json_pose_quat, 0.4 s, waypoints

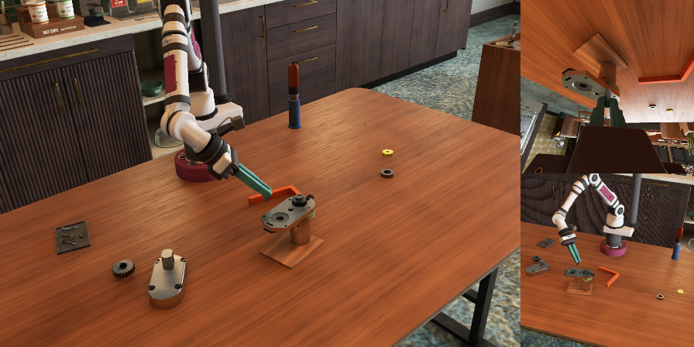R 426 -92 149, 39 58 -72, -84 54 -1, 8. Camera 1208 -676 737, -70 52 -49, 61 79 -5
{"arm": {"position": [0.426, -0.092, 0.149], "rotation": [0.333, -0.446, 0.813, 0.174], "gripper": 0.008}}

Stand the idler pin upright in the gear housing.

{"arm": {"position": [0.461, -0.073, 0.167], "rotation": [0.471, -0.413, 0.731, 0.268], "gripper": 0.000}}
